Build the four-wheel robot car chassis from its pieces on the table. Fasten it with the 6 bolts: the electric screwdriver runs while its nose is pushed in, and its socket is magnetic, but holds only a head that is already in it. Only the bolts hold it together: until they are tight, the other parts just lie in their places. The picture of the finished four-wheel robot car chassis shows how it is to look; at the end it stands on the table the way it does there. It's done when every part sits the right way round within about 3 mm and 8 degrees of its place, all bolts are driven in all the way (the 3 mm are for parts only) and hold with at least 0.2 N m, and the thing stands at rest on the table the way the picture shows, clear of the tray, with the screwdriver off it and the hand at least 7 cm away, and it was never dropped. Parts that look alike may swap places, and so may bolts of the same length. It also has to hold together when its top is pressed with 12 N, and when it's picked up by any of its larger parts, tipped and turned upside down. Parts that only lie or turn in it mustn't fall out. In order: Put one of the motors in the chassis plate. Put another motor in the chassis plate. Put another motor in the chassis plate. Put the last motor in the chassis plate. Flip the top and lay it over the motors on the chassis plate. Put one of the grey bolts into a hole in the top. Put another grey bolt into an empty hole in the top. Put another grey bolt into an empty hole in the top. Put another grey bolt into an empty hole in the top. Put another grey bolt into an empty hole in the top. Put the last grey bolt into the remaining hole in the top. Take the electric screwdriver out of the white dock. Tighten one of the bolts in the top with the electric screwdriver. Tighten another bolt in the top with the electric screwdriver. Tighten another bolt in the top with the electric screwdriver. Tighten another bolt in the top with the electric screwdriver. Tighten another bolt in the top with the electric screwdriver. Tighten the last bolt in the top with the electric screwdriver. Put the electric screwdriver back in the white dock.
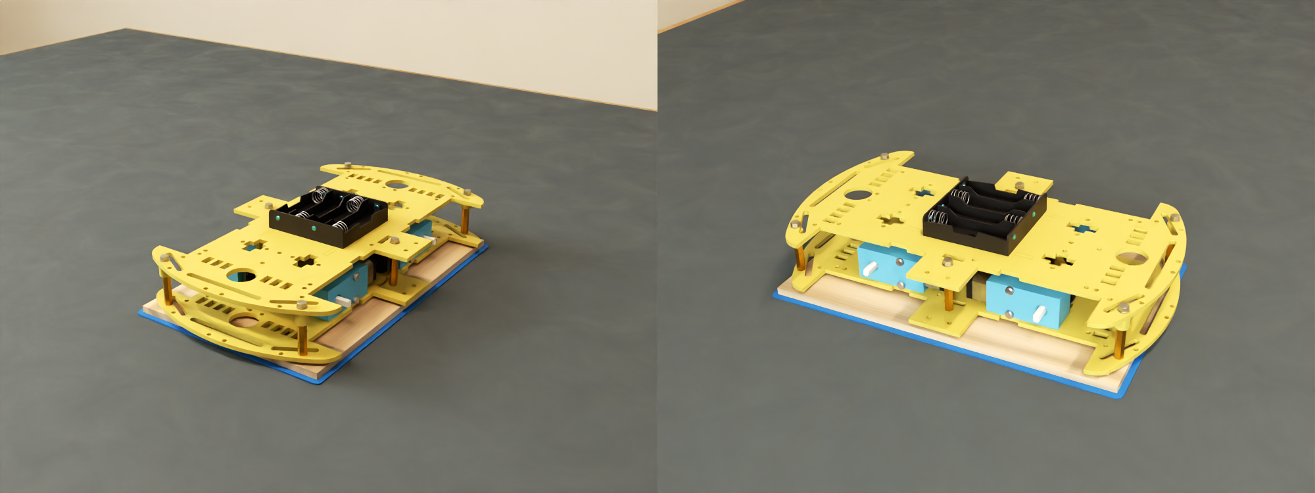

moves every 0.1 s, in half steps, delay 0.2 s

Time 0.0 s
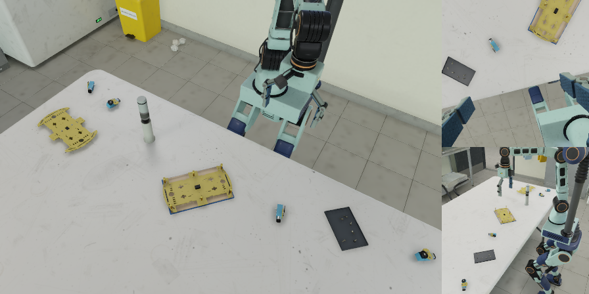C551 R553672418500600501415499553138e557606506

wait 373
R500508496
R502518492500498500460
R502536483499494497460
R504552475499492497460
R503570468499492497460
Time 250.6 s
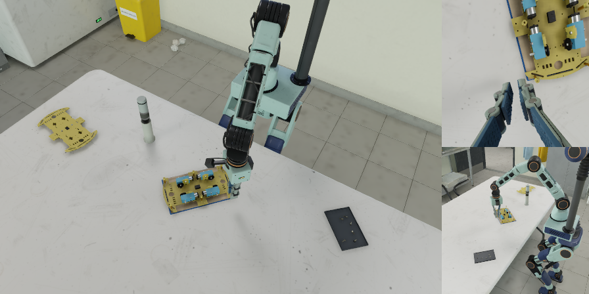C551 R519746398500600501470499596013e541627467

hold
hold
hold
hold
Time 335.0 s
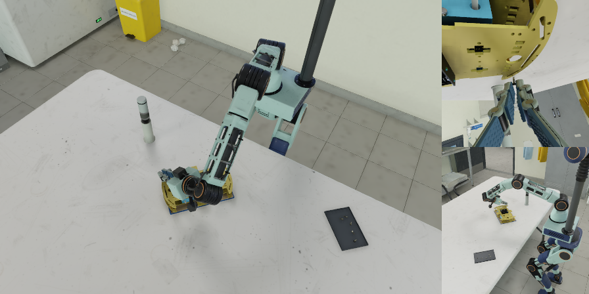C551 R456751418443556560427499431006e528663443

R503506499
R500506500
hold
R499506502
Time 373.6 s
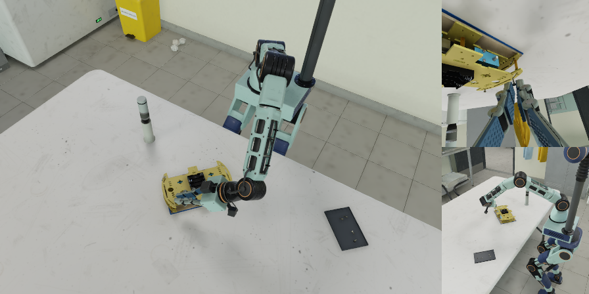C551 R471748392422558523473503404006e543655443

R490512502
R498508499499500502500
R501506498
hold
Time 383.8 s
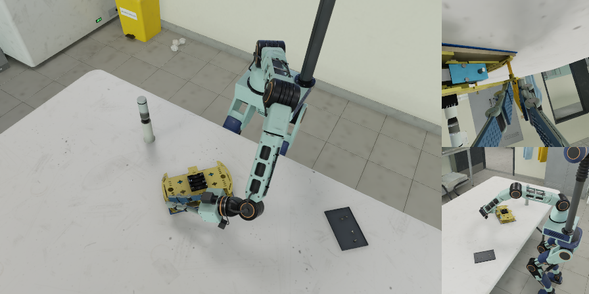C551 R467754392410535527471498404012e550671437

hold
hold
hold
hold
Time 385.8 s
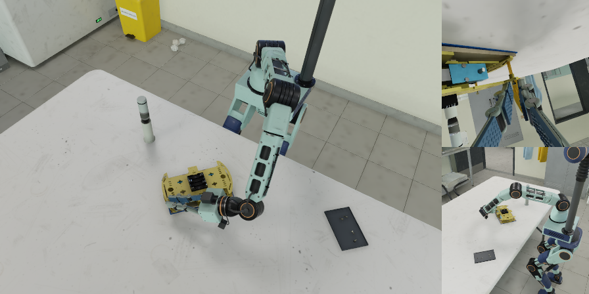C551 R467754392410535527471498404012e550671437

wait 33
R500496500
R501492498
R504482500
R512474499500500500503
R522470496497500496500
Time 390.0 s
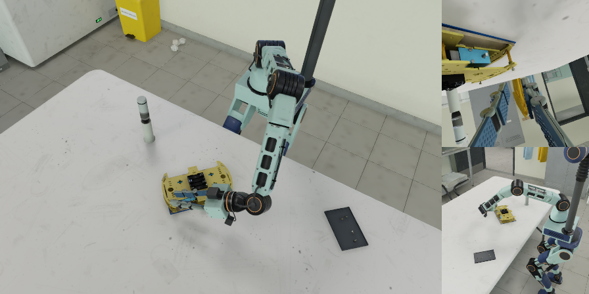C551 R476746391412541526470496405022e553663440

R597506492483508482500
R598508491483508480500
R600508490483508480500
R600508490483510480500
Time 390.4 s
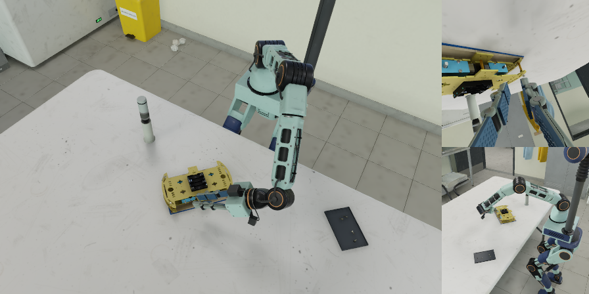C551 R496747389419554524465488407022e559656443

R600508490483510480500
R601508488483510480500
R599508489483510480500
R600506490483510480500
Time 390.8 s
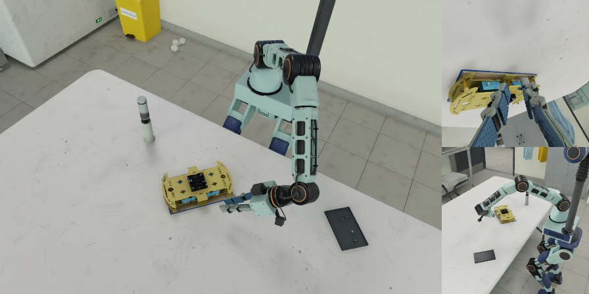C551 R518748386430568521456482412022e563652445

R599506491483510480500
R598508491486512479500
R599508491486512479500
R598508491486512479500
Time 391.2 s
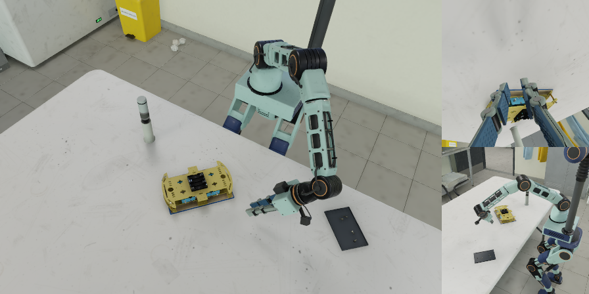C551 R538749384441579517448479417022e566650447

R600508490486512479500
R601508488489512478500
R601508488489512478500
R598508491489512478500
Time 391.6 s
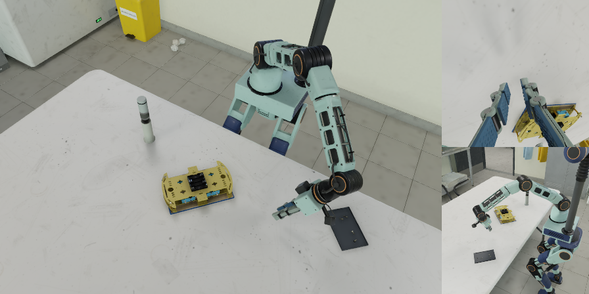C551 R563751382457589513436480426022e570649448

R600506490487514477500
R599506489489514478500
R599506489489512478500
R600506490492514477500
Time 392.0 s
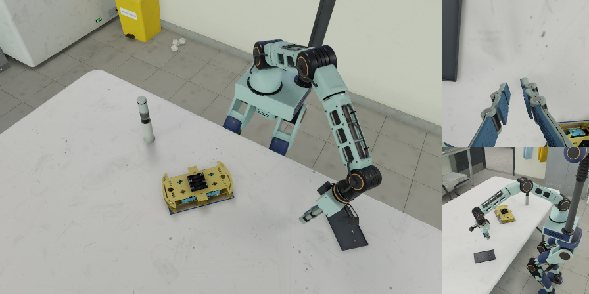C551 R582752379471595509427484433022e573650449

R599506491492514477500
R595510491492512477500
R589510490492512480500
R572512493493510483500
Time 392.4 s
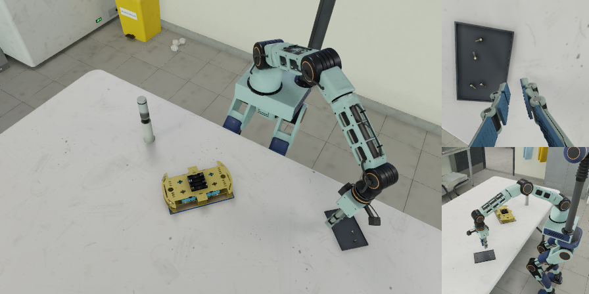C551 R607754377489599504418493443022e577652448

R551512493496506486500
R529510497497504492500
R514508499
R504506500
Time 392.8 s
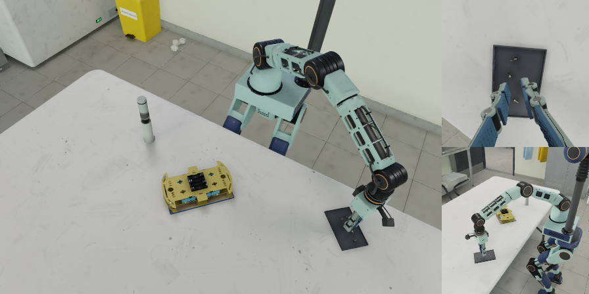C551 R618756375498600501415499448022e580655448

hold
hold
hold
hold
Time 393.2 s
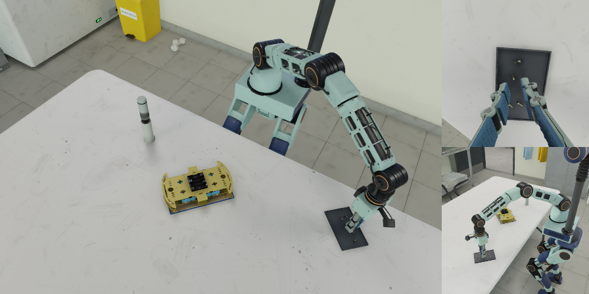C551 R619757375499600501415499448022e580656448

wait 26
R500500500500500500489
R500504500
R500508500500498500500
R500516500500494500500
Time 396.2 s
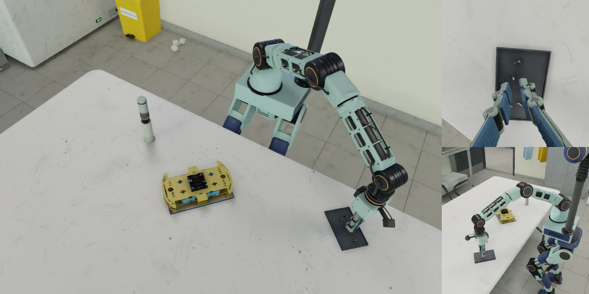C551 R619757375499600501415499448010e580656448

R501522498500492500500
R501522498
R500518500498498499500
R502512501
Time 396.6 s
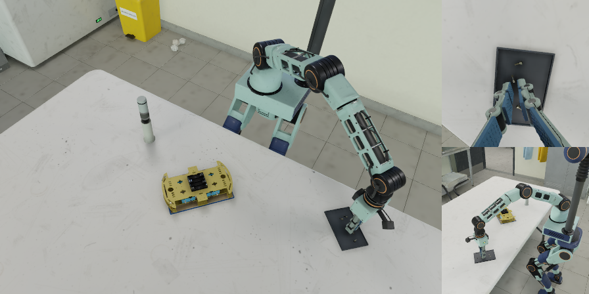C551 R619762375499600501417499444011e580658446

R500506500
R500504500
R500504500500500500494
R500504500502500501494
R500504500502500501495
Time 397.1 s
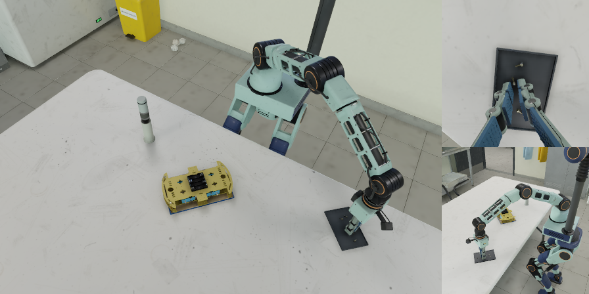C551 R619763375499600500417499444011e580658446

hold
hold
hold
hold
hold
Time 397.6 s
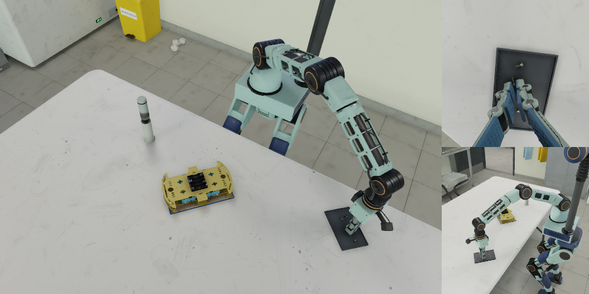C551 R619763375499600500417499444006e580659446

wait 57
R500500500
R500494500
R499484502
R497472501
R486468504498506499500
R475468509498512499500
R455472517500518500500
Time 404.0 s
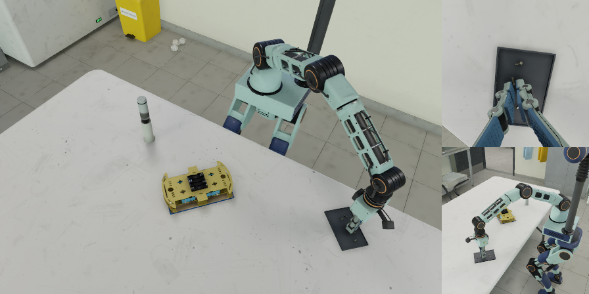C551 R619759376499600500417499445006e579655448

R435480525500526500500
R421486530499534497500
R412490533496538498500
R412492535496538498500
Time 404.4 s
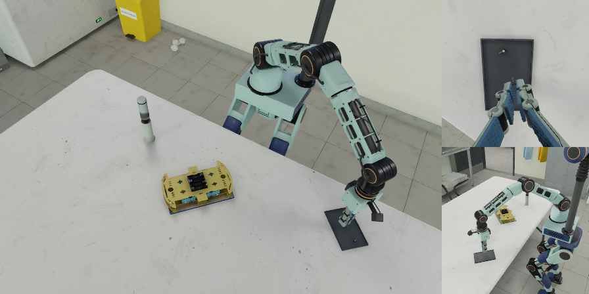C551 R607754380500600499409499459006e572643453

R408492537498540499500
R406490536499542497500
R409492536497542496500
R409492536495544497500
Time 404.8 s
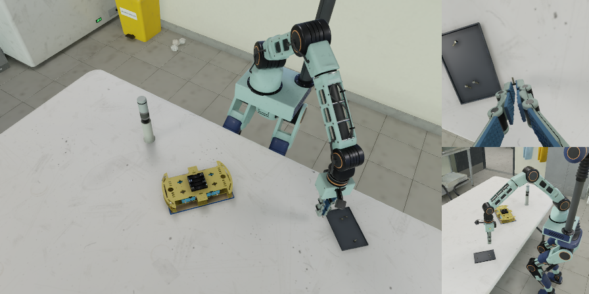C551 R590752387501600496401500484006e565634459

R409492536496546495500
R412492535496546495500
R407494535496546495500
R411492536495546493500
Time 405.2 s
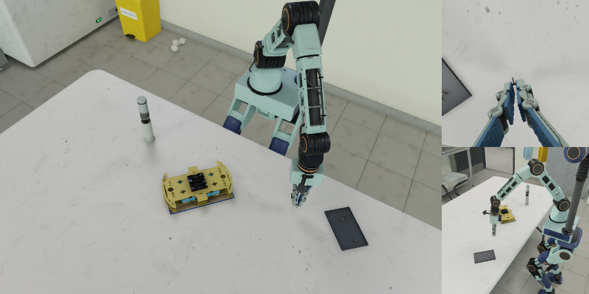C551 R567750396502600491403504522006e556623470

R409492536493550492500
R413490536494550490500
R416490535494550490500
R412492533492552489500
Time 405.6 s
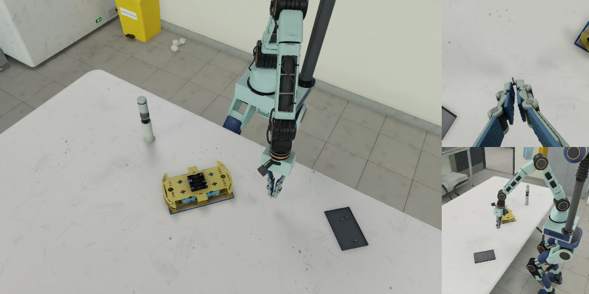C551 R547748404504599485418512556006e549617478

R418494531491550486500
R421494530491550484500
R424492528491550484500
R430492526491550484500
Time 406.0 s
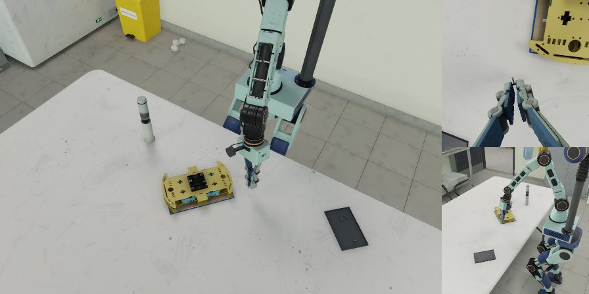C551 R531747410506597478443522579006e543615484

R431492524490550481500
R436492523491548479500
R437494521489548478500
R441494518488548476500
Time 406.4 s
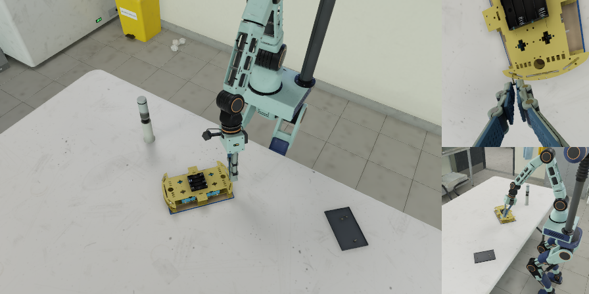C551 R513745417509594466485535592006e533613493

R441494517489546474500
R445494514489544474500
R447494515488544471500
R453494516486542470500
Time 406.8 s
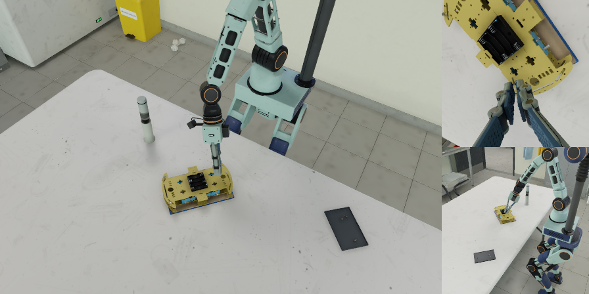C551 R502744421512589456520541589006e527613496

R456496515487542468500
R463500514488540467500
R466504514486540466500
R470506514487538464500
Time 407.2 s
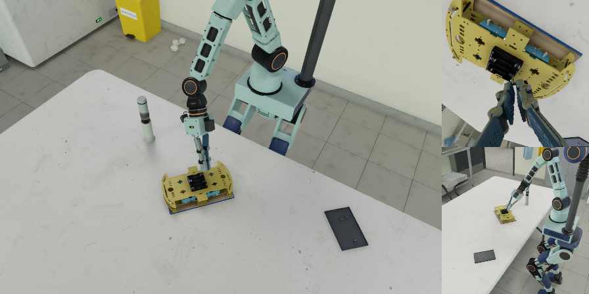C551 R490743425516580442561539569006e517616500

R473508513487536461500
R477512510487534461500
R481514510487532461500
R486514509489526465500
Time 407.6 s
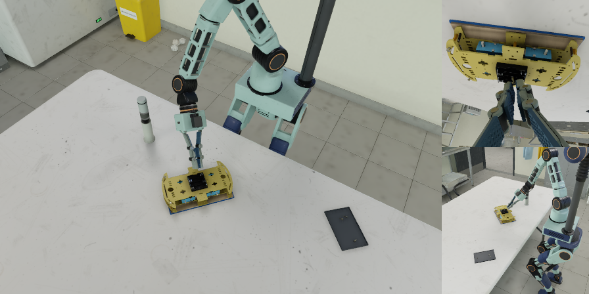C551 R485744427518570431584526548006e510619501

R491518509491522470500
R495520504493516478500
R499520502496510486500
R499516502497504494500
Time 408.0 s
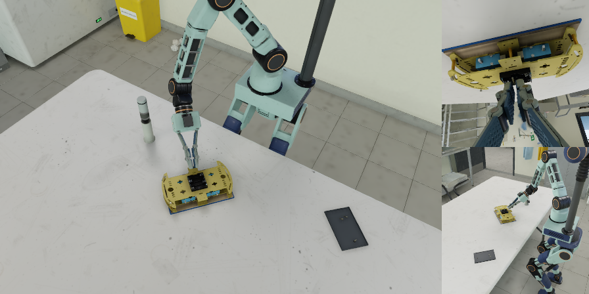C551 R481748429520557421597503526006e498627502

R500510500
hold
R500502500
hold
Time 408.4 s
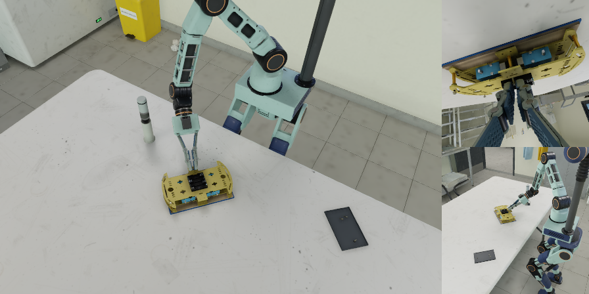C551 R481751429520555419597499523006e495630502

hold
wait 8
R501502503501500498500
R502504505
R502506505
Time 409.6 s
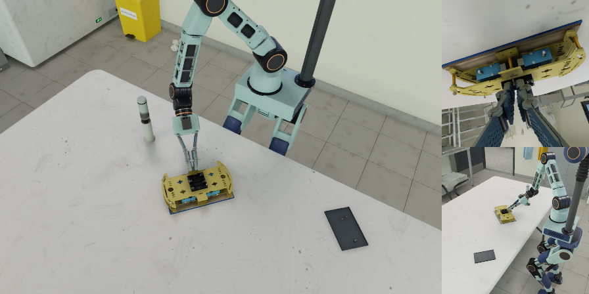C551 R481751430520555419597499523006e495630502

R501506503
R500506500
R500504500
hold
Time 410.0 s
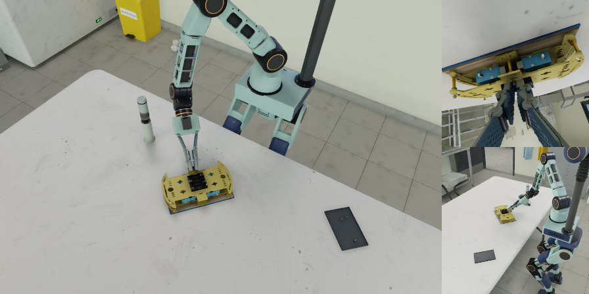C551 R481752430520555419597499523006e494630502

R501504498
R501506498500500500500
R501506498498500499500
R500504500492500498500
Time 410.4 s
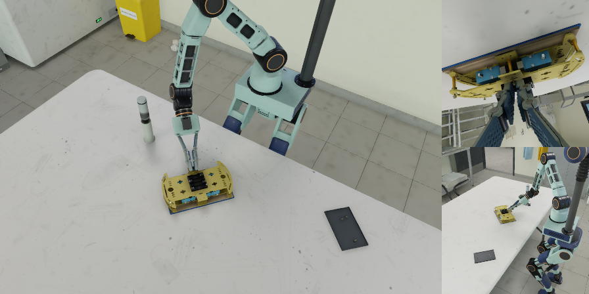C551 R481752430520555419597499523006e494631502

R500502500486500497500
R499502502482500495500e461532518
R498504504480500496500
R498504504480500496500
